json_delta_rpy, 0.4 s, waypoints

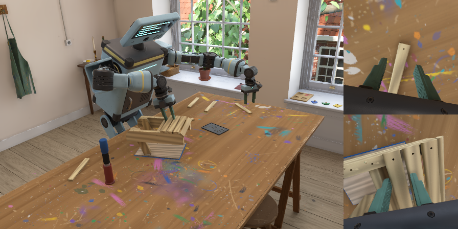R 440 -145 182, 23 10 -97, 88 40 25, 35. L 595 516 83, 0 0 -100, -54 -84 0, 50. Base. Camera 1427 -1297 868, -59 70 -40, 78 62 -6

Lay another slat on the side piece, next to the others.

{"right": {"position": {"x": -4.0, "y": -2.3, "z": 3.6}}, "left": {"position": {"x": -0.2, "y": 0.0, "z": 0.2}}, "base": {"forward": 0.0, "left": -0.2, "turn_left": 0.0}}
